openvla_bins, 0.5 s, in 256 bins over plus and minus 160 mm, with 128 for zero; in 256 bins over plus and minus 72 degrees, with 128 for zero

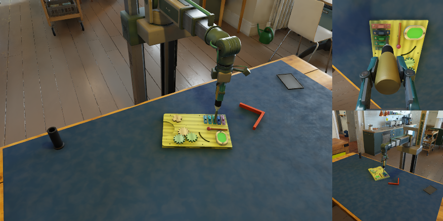R 232 -70 1081, 0 74 67, 1 67 -74, 34. Base. Camera 872, 0 -74 -67

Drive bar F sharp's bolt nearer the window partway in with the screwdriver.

128 127 128 128 130 129 65 128 128 128
